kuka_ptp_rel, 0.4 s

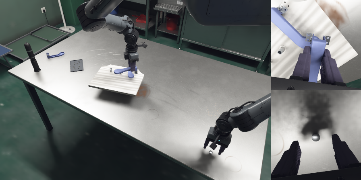R joints -32 15 -65 69 30 -37 75, -99 -86 39, 1 0 -100, 51 86 0, 60. L joints 26 44 -59 81 -60 -36 -147, 379 299 181, 0 0 -100, -95 -32 0, 23. Torso joints 732. Base. Camera -600 320 900, 73 -3 -68, -4 -100 1

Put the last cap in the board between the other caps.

R: PTP_REL {A1 1.46, A2 -2.51, A3 0.94, A4 -5.86, A5 -2.03, A6 2.79, A7 1.35}
R: GRIP(31.0)
L: GRIP(0.0)
